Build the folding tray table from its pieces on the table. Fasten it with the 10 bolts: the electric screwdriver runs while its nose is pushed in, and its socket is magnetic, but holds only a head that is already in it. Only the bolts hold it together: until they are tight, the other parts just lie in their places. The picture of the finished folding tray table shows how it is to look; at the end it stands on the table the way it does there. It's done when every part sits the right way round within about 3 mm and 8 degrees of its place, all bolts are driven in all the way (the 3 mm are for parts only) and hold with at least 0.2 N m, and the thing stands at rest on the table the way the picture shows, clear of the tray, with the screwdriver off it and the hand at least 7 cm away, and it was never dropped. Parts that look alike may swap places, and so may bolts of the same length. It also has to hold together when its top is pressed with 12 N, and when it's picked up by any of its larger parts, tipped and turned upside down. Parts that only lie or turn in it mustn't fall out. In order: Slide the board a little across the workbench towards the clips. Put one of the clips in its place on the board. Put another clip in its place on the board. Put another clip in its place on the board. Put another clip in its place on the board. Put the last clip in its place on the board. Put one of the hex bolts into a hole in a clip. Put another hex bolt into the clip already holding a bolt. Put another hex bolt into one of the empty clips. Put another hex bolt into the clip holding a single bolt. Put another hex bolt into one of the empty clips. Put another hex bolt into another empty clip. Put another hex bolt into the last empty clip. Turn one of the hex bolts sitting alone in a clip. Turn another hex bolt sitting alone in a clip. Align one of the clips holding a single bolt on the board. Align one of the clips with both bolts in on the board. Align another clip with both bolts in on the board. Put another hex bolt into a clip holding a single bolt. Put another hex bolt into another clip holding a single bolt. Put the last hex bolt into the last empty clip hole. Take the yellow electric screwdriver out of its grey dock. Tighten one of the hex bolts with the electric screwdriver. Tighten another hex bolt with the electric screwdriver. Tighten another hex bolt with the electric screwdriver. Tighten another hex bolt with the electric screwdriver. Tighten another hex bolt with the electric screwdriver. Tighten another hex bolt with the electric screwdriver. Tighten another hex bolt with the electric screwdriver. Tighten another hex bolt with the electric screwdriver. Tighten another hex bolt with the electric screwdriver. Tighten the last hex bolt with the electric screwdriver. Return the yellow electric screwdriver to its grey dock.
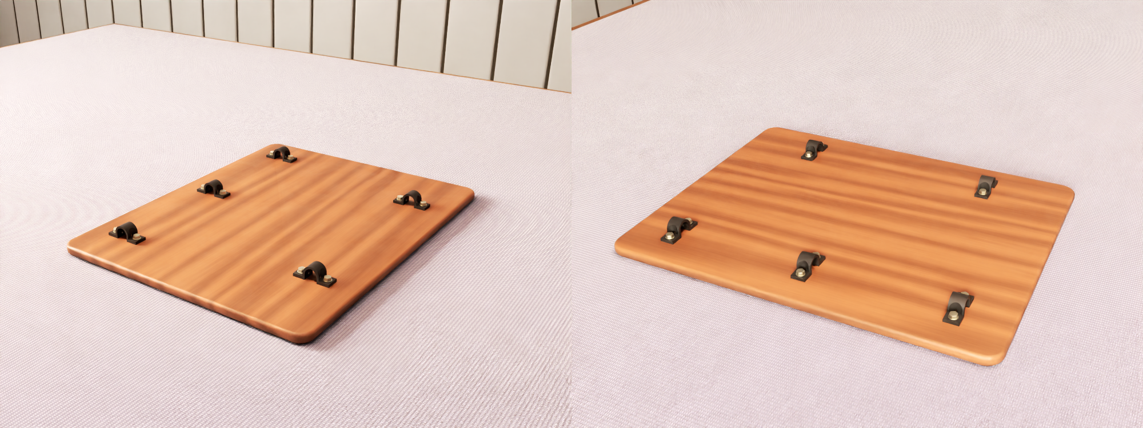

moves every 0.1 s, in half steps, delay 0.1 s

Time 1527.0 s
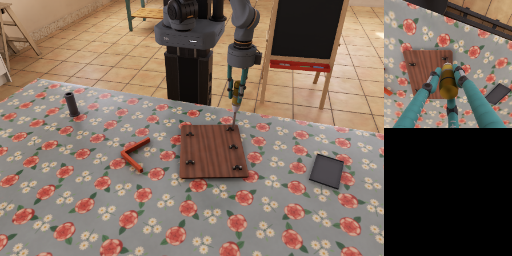C537 R543651497500600499574501568036e518534531

R495504496501500496500
hold
R498506499
R500506500
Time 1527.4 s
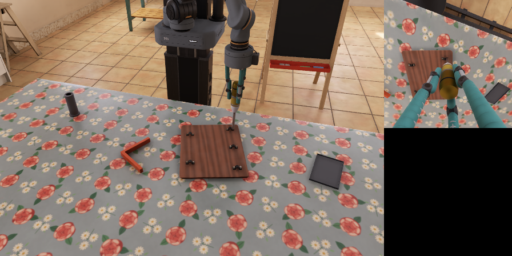C537 R542651497502600499573499568036e517534530

hold
hold
hold
hold
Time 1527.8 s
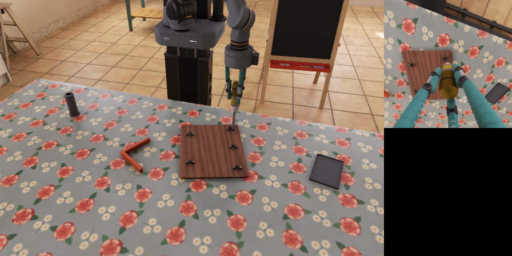C537 R542651497502600499573499568036e517534530

hold
hold
hold
hold
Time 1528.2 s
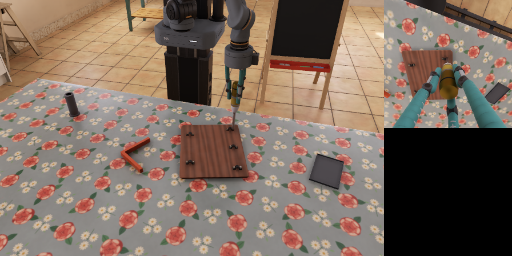C537 R542651497502600499574499568036e517534530

hold
hold
hold
hold
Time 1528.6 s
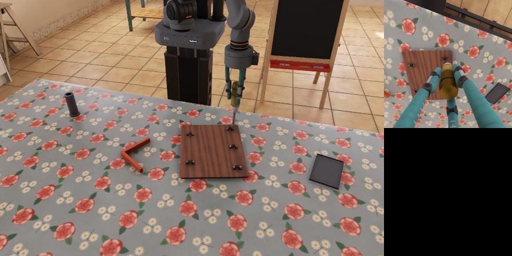C537 R542651497502600499573499568036e517534530

hold
R500506500
hold
hold
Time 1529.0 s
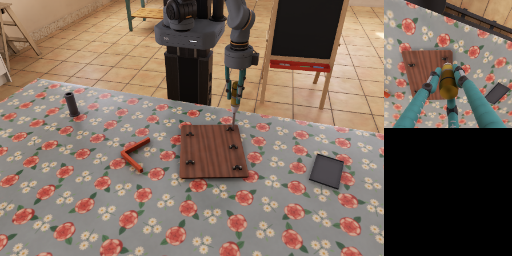C537 R542651497502600499574499568036e517534530

R501506498
hold
hold
hold
